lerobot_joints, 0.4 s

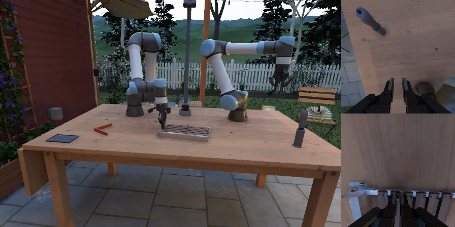R joints 22 9 132 145 87 -62, 407 -125 44, 5 8 -100, -99 11 -4, 6. L joints -54 -28 119 91 90 -61, 338 573 290, -1 0 -100, -13 -99 0, 18. Camera 1563 51 470, -95 -11 -28, -11 99 1
{"right_j1.pos": 21.7, "right_j2.pos": 9.3, "right_j3.pos": 132.0, "right_j4.pos": 145.5, "right_j5.pos": 87.4, "right_j6.pos": -61.8, "right_grip.pos": 6, "left_j1.pos": -53.8, "left_j2.pos": -28.4, "left_j3.pos": 119.2, "left_j4.pos": 90.9, "left_j5.pos": 90.1, "left_j6.pos": -61.2, "left_grip.pos": 21}

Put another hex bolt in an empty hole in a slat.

{"right_j1.pos": 21.5, "right_j2.pos": 9.8, "right_j3.pos": 132.4, "right_j4.pos": 146.3, "right_j5.pos": 87.4, "right_j6.pos": -62.0, "right_grip.pos": 0, "left_j1.pos": -53.7, "left_j2.pos": -28.4, "left_j3.pos": 119.3, "left_j4.pos": 90.9, "left_j5.pos": 90.1, "left_j6.pos": -61.2, "left_grip.pos": 21}
